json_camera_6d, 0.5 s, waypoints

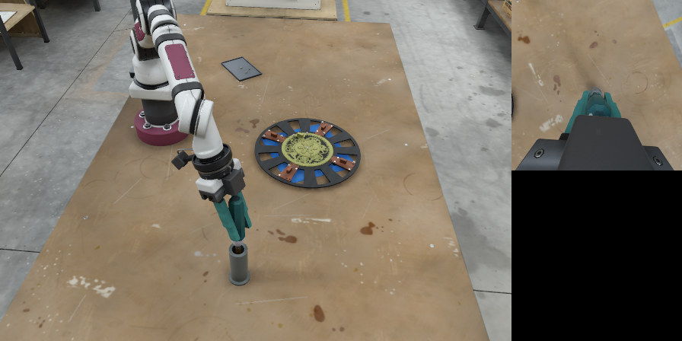R -30 111 793, 27 81 52, -57 57 -60, 28. Camera 1563, 0 -72 -69
{"arm": {"position": [-0.030, 0.111, 0.793], "rotation": [0.778, 0.132, -0.615, -0.568, 0.568, -0.596], "gripper": 0.028}}

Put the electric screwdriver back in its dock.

{"arm": {"position": [-0.031, 0.133, 0.815], "rotation": [0.777, 0.133, -0.615, -0.569, 0.566, -0.597], "gripper": 0.000}}
